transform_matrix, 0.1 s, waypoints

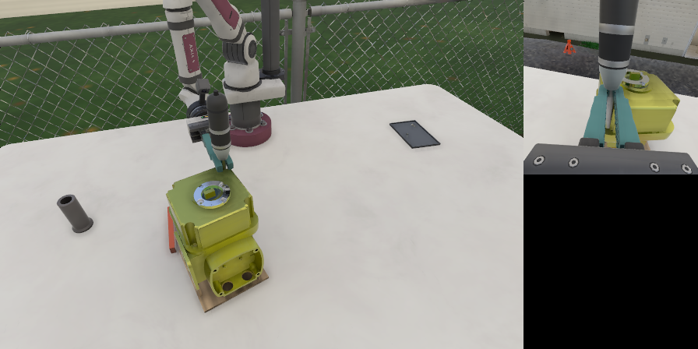R 413 -111 207, 98 16 -15, 16 -99 2, 10. Camera 866 -125 561, -74 15 -65, 22 97 -4
matrix: 0.146 0.161 0.976 0.413 0.040 -0.987 0.157 -0.111 0.988 0.016 -0.151 0.207; gripper: 0.010

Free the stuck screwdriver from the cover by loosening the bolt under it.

matrix: 0.141 0.165 0.976 0.410 0.070 -0.985 0.157 -0.111 0.988 0.046 -0.150 0.207; gripper: 0.000
